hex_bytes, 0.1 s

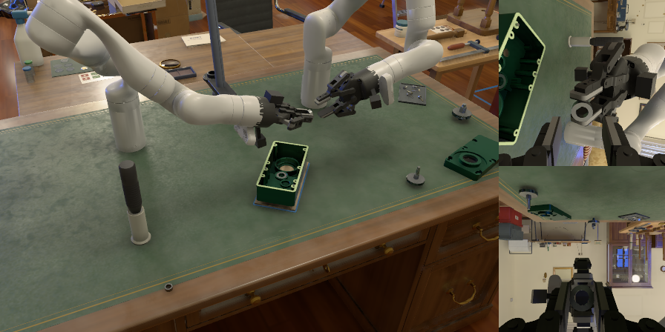R 136 619 1038, 87 30 39, -41 0 91, 21. L 199 605 1068, -87 30 -38, -28 -95 -11, 36. Camera 829, 0 60 80, 100 0 0

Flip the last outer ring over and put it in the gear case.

800800800800800800FFF80280782B7FF80E7FD938
